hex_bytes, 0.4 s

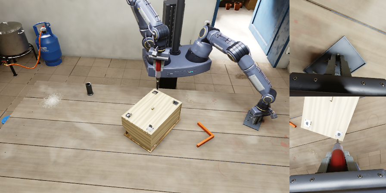R 86 710 1032, 1 100 0, -97 1 25, 32. L 711 1018 889, 0 100 -1, -98 0 -18, 10. Base. Camera 1033, 1 67 74, 100 -1 0

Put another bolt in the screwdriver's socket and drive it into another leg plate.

81682880E800800800CDC800800800800800800E7A800800800
